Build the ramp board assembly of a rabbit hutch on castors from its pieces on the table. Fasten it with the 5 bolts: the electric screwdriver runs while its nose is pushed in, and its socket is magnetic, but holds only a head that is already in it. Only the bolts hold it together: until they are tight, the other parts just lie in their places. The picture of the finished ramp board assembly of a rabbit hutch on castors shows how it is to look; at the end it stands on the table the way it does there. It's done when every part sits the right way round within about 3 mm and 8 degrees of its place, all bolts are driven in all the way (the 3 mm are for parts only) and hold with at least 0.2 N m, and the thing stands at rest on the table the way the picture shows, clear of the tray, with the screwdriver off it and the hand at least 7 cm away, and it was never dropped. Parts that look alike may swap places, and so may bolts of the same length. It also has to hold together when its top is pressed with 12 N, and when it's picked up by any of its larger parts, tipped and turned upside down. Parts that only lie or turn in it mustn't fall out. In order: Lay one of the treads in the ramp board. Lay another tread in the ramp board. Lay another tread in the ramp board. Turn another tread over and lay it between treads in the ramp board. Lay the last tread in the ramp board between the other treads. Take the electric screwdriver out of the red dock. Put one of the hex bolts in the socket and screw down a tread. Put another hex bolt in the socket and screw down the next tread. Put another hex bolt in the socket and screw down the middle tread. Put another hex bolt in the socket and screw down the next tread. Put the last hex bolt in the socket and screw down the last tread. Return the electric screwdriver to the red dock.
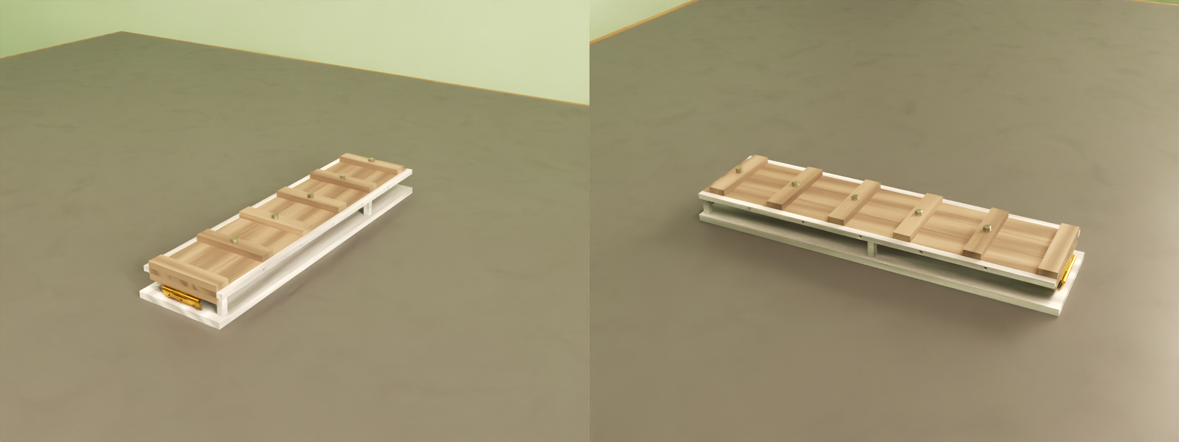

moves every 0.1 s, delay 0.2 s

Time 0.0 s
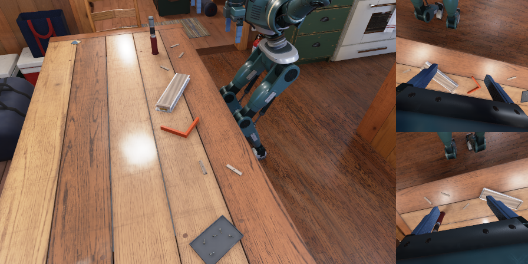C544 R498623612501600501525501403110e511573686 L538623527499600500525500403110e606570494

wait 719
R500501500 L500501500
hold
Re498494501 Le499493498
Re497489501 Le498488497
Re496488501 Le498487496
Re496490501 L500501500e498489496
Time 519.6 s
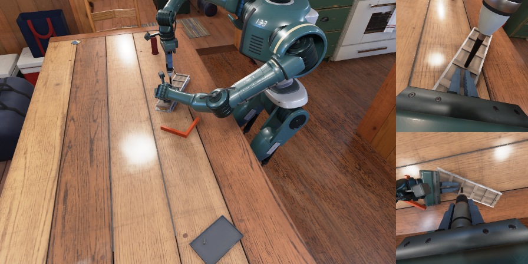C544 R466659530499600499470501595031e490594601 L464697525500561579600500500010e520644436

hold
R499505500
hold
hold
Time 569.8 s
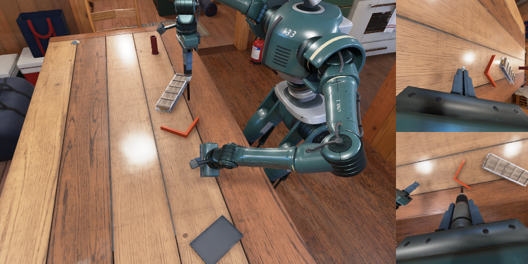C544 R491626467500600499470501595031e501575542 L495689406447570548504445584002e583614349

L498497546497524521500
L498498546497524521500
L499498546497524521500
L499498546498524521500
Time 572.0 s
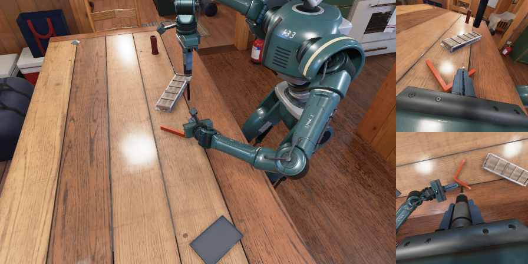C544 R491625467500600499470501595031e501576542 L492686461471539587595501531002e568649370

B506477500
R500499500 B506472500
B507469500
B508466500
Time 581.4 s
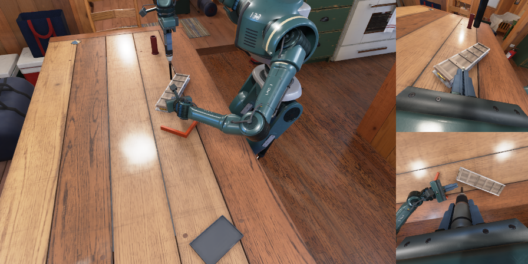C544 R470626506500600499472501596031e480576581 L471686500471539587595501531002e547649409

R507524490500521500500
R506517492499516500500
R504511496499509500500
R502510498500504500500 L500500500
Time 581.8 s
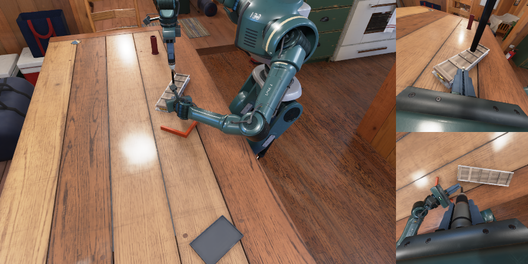C544 R472635503500600499498501600031e479578577 L471686501471539588595500531002e547649409

R500510500
R499509500
R500507500 L500500500
hold
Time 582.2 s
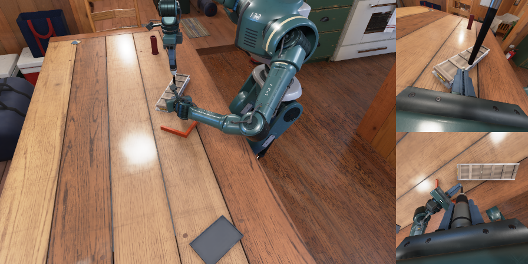C544 R474640501499600499506501600031e478580576 L471686501471539588595500531002e547649409

R500500500
hold
hold
hold
hold
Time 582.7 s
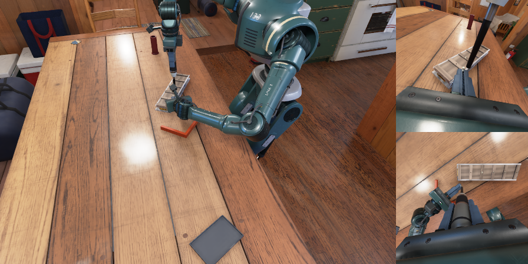C544 R473642501499600499506501600031e478581576 L471686501471539588595500531002e547649410

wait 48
R499500500
R496501499500499500500
R495502498
R496501498500499500500
R498501499
R499501500
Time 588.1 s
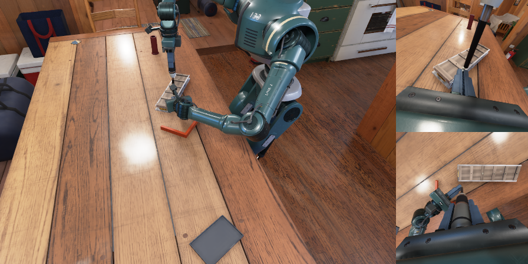C544 R472643501500600499506501600031e478582576 L471686501471539588595500531002e547649410

R500502501
hold
R501501500
L500499500
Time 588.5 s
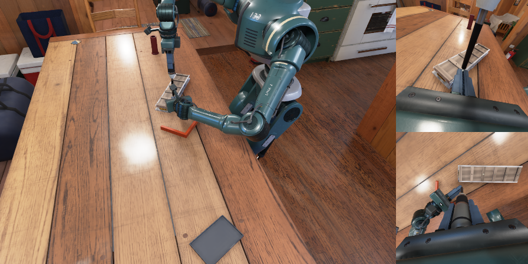C544 R471644501500600499505501600031e478582575 L471686501471539588595500531002e547649410

hold
R500500500
hold
hold
hold
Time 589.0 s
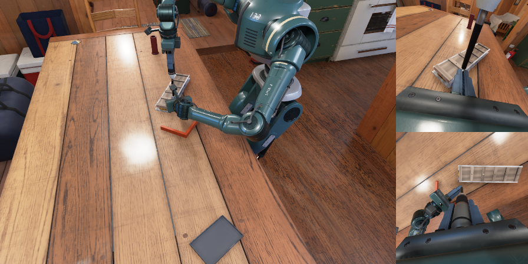C544 R471644501499600499505501600031e478582575 L471686501471539587595500531002e547649409

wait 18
R500500500500503500500
R500500500500507500500
R500500500500510500500
R500500500500510500500
R501499500500500500500 L500501499500500500490
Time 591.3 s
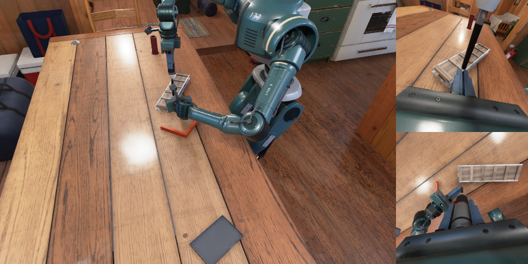C544 R471644501499600499510501600031e478582575 L471686501471539587595500531002e547649409

R501498500500489500500
R500499500500484500500
R500499500500483499500 L501500500
R500499500500484499500
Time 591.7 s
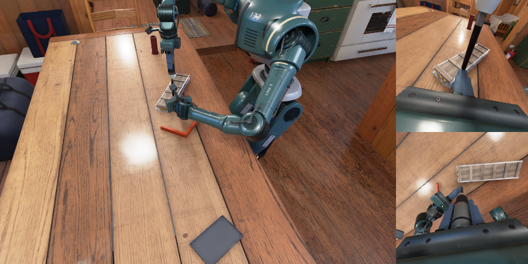C544 R471644501499600499510501599031e478582575 L471686501471538588595501531000e547649410

R500499500500486500500
R500500500500492500500 L500500500
R500500500500497500500
hold
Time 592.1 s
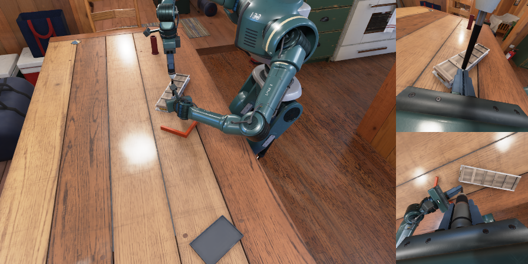C544 R471644501500600499486501599031e478583575 L471686501471539588595501531001e547649409

L500499500500500500504
R500500500
hold
hold
hold
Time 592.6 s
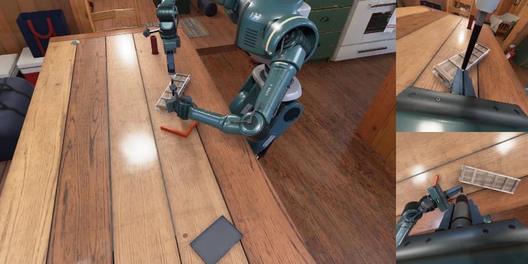C544 R471644501500600499484501599031e477584575 L471686501471539587595501531002e547649409

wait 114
L500500500501500500514
L500500500501500500508
hold
hold
L501500499
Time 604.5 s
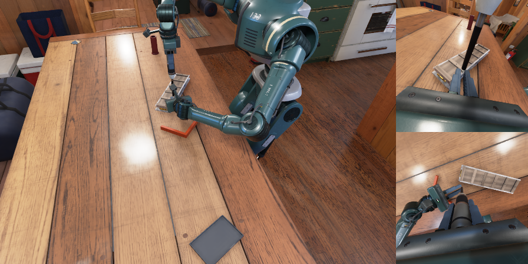C544 R471644501500600499484501599031e477584575 L471686501471538588595500531010e547649410

L502498494499500500500
R500499501 L502497491
R497500506 L496500497496500499500
R493503512 L489505508492500498500
R488505519 L481509519489500496500
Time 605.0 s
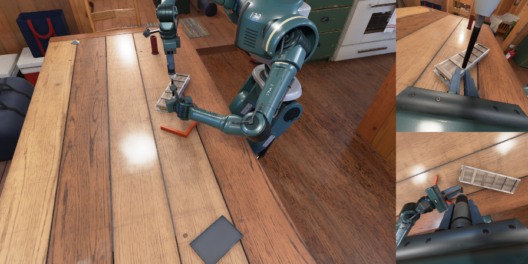C544 R471644501500600499484501599031e477584576 L472685499471539587595501531010e548648408

R485506524 L478513525487500495500
R484507527 L478515525487500496500
R485509526e503503523 L481516520489500497500
R489513518 L489516512493500498500
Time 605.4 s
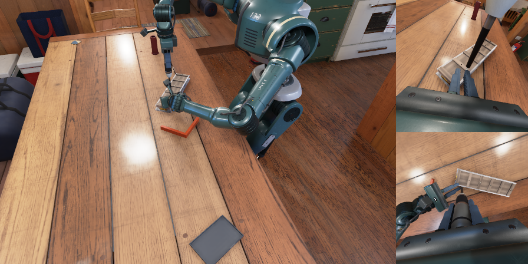C544 R467646508500600499484501599031e478585583 L465689505474553581595500531010e535643414

R494517509 L496515504
R499515503500500500500 L500512500
R500509501 L500508500
R501504500
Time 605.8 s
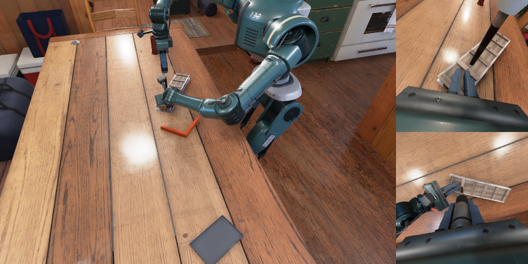C544 R462652516500600499484501599031e478588589 L459696511476562575595500531010e527641422

hold
hold
hold
hold
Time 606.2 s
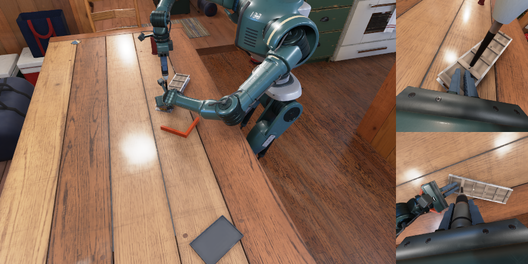C544 R462655517500600499484501599031e478590589 L459697511475561575595501531010e528642423

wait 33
R499500500
R499501500
R499503500
R499503500
hold
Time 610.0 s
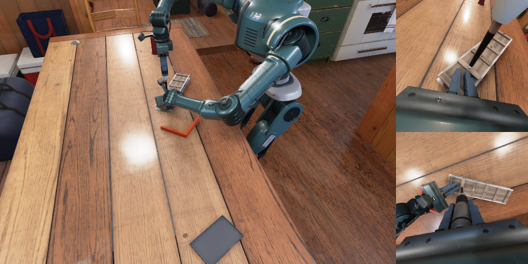C544 R462655517500600498484501599031e478590589 L459697511475561575595501531010e528642423

R500500500
hold
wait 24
R500502500
R500504500
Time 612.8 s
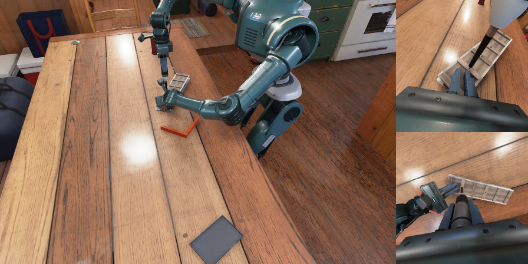C544 R462657517500600498484501599031e478590589 L459697511475561575595501531010e528642423

hold
R500501500
R500502500
R500504500
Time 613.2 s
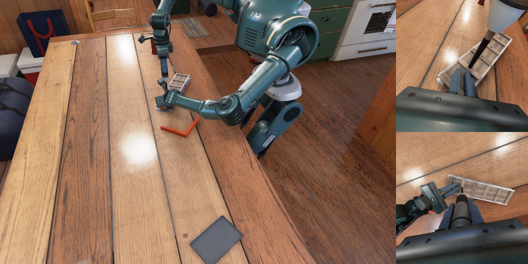C544 R462658517500600498484502599031e478591589 L459697511475561575595501531010e528642423

R500505500
R500506500
hold
hold
hold
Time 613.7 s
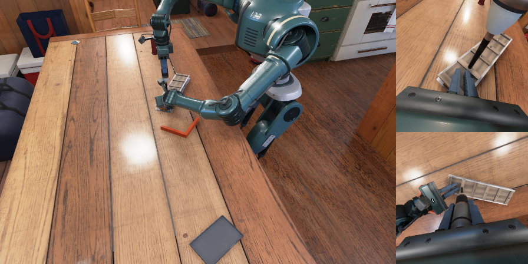C544 R462658516500600498484501599031e478591589 L459697511475561575595501531010e528642423

hold
hold
R500505500
hold
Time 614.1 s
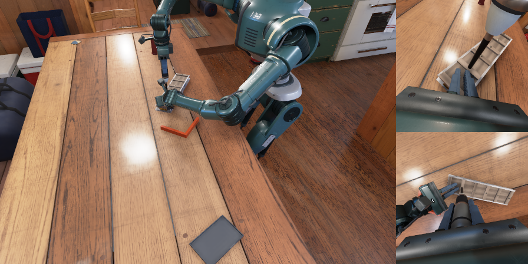C544 R462659516500600499484501599031e478591589 L459697511475561575595501531010e528642423

hold
hold
R500504501
hold
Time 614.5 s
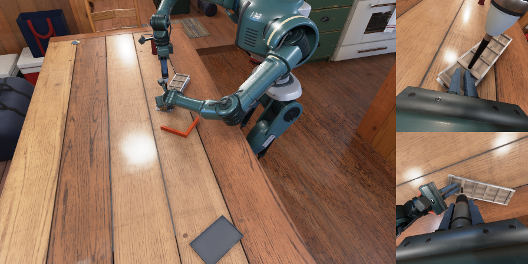C544 R462659516500600499484501599031e478591589 L459697511475561575595501531010e528642423

hold
hold
R500505500
hold
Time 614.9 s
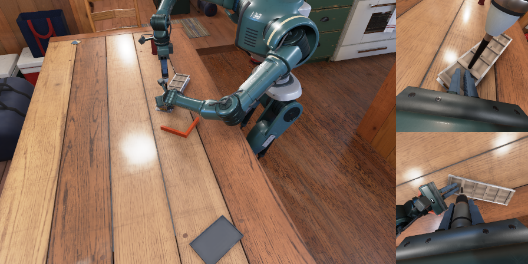C544 R462659517500600498484502599031e478591589 L459697511475561575595501531010e528642423

hold
hold
hold
hold
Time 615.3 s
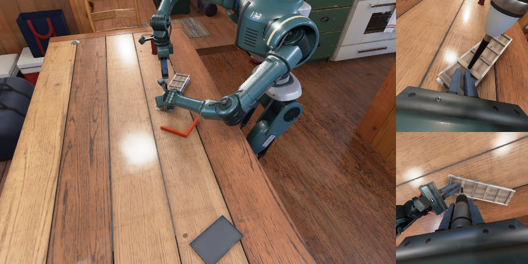C544 R462659516500600499484501599031e478591589 L459697511475561575595501531010e528642423

R500505501
hold
hold
hold
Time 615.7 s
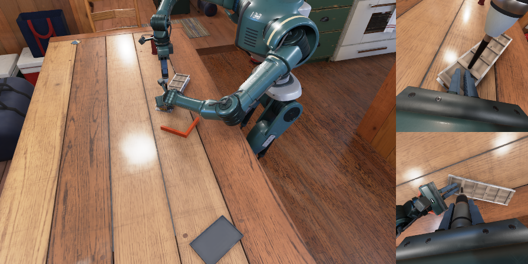C544 R462659516500600498484501599031e478591589 L459697511475561575595501531010e528642423

hold
hold
R500505500
hold
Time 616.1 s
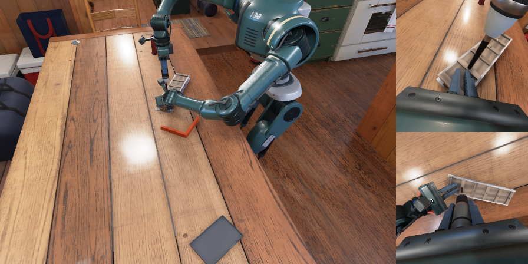C544 R462659517499600498484502599031e478592589 L459697511475561575595501531010e528642423

hold
hold
hold
hold
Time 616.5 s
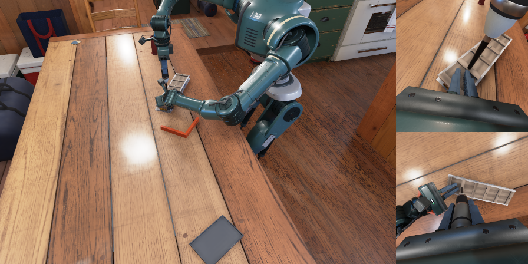C544 R462659516499600499484501599031e478592589 L459697511475561575595501531010e528642423

R500505501
hold
hold
hold
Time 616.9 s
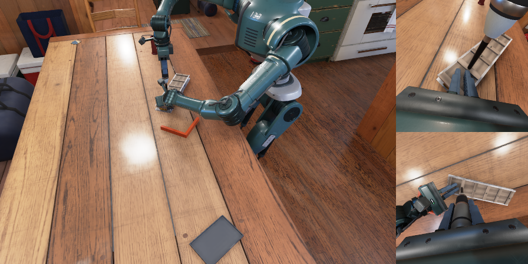C544 R462659516499600498484501599031e478592589 L459697511475561575595501531010e528642423

hold
hold
hold
hold
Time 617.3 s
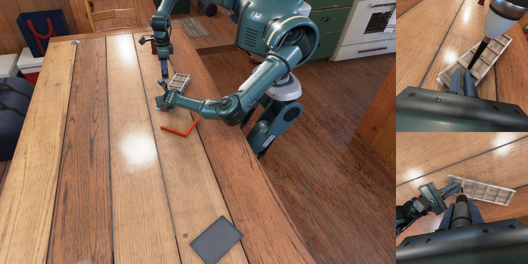C544 R462660516499600498484502599031e478592589 L459697511475561575595501531010e528642423

R500505500
hold
hold
hold
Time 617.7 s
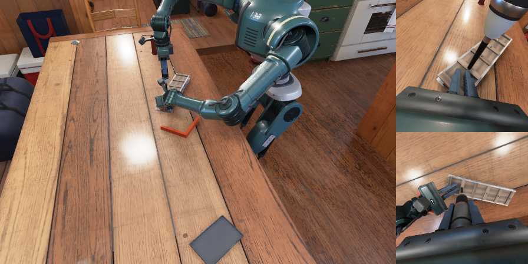C544 R462660516499600498484501599031e478592589 L459697511475561575595501531010e528642423

hold
hold
R500505501
hold
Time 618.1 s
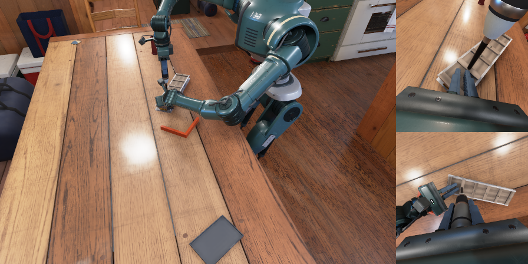C544 R462660516499600499484501599031e477592589 L459697511475561575595501531010e528642423

hold
hold
hold
hold
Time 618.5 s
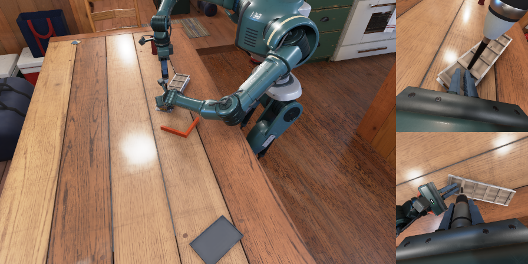C544 R462660516499600498484501599031e478592589 L459697511475561575595501531010e528642423

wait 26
R500501500
R500497500
R500493500
R500489500
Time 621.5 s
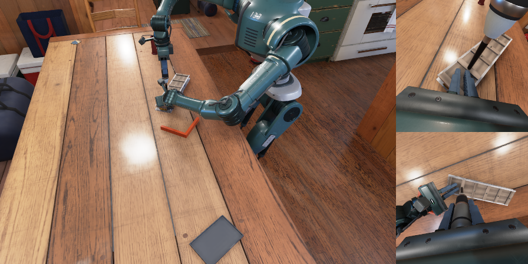C544 R462659516499600499484501599031e478592589 L459697511475561575595501531010e528642423

R500482500
R500480500
R499482500
R499488500
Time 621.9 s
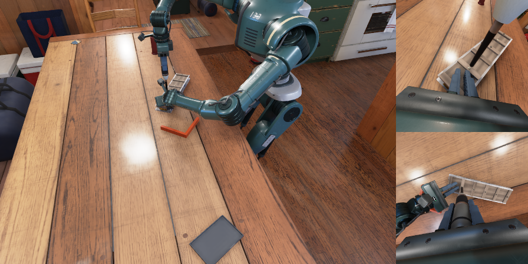C544 R462654517500600499484501599031e478590589 L459697511475561575595501531010e528642423

R499494500
hold
hold
hold
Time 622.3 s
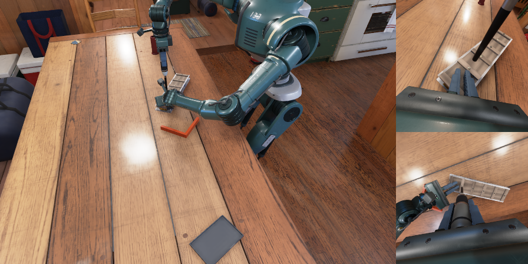C544 R462650517500600499484501599031e478588590 L459697511475561575595501531010e528642423

hold
hold
hold
hold
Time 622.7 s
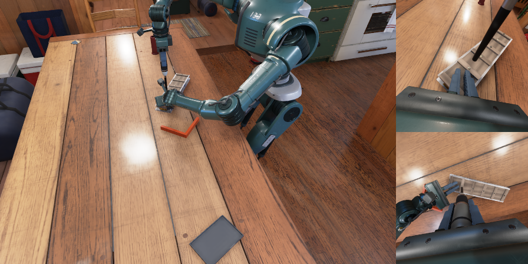C544 R462650516500600499484501599031e478587590 L459697511475561575595501531010e528642423

hold
hold
hold
hold
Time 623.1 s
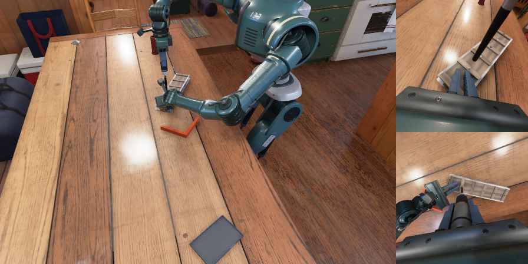C544 R462650516500600499484501599031e478587590 L459697511475561575595501531010e528642423

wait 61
R500499503 L501501500
R498498511 L501494500
R495496522 L503484498498500499500
R492494535 L508474493494500498500
R490493545e515498538 L515471485488500496500
R489493549 L524474477481500494500
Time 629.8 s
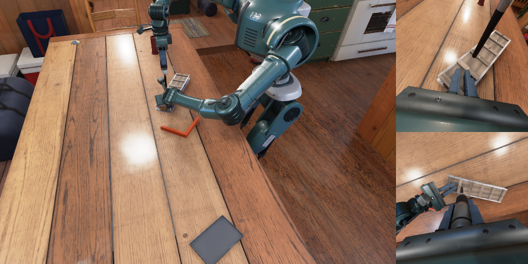C544 R461649521500600498484502599031e480588594 L459694511475562574595500531010e527640421

R489493551 L530476471476500492500
R488492551 L532477468474500491500
R488492551 L533477467474500491500
R488492551 L534476467474500491500e496456499
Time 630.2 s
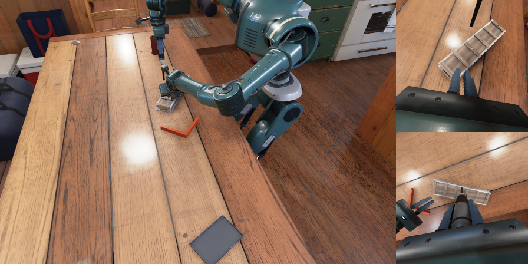C544 R456646542500600498484502599031e487588611 L469682502481581556595501531010e524621413

R488492550 L532476468475501491500
R488493550 L530478470477501492500
R488494550 L526483475480500493500
R488491550 L518487483486500495500
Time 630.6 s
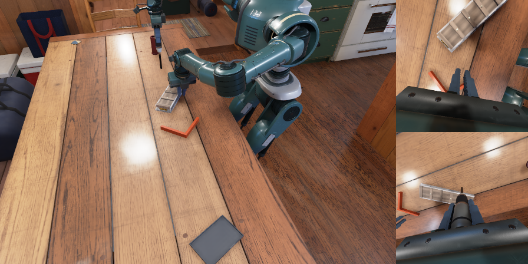C544 R451643564500600498484502599031e496589624 L483672488492597522595501531010e523602411

R489492550 L511493491492501496500
R489492550
R489492550
R488493550 L500500500
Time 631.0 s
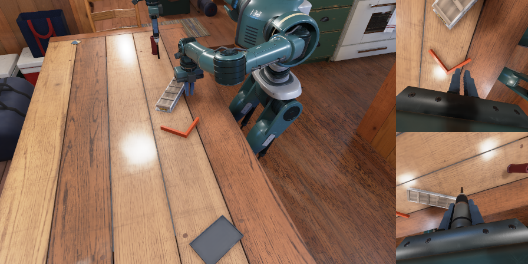C544 R446640586500600498484502599031e505592633 L491666480499600501595501531010e522595412

R488493551
R489493550
R488493551
R488495550
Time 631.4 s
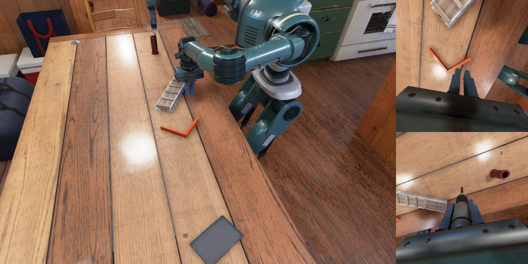C544 R440637608500600498484502599031e510593636 L491666480500600500595500531010e522595413

R488497551
R487498551501500500500
R488499547
R489501542
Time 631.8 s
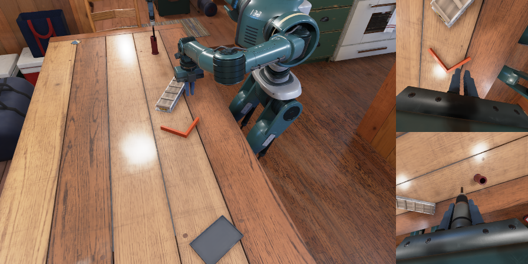C544 R435636631500600498484502599031e509593636 L491666480500600500595500531010e522595413

R492506533
R495512519
R497517507
R499520501
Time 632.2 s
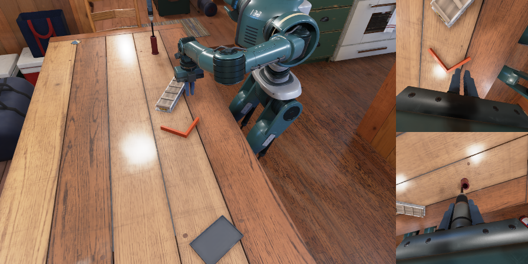C544 R431637649500600498484502599031e503593632 L491666480500600500595500531010e522595413

R500522499
R500527499
R500530499
R500533499
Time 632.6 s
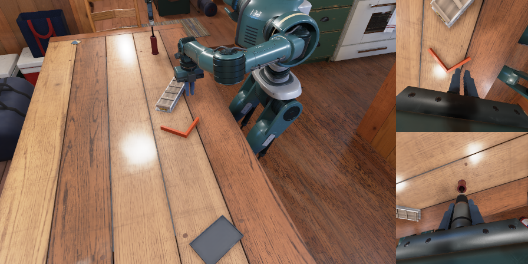C544 R430646651500600498484502599031e503596632 L491666480500600500595500531010e522595413

R500530500
R500522500
R500516500
R500511500
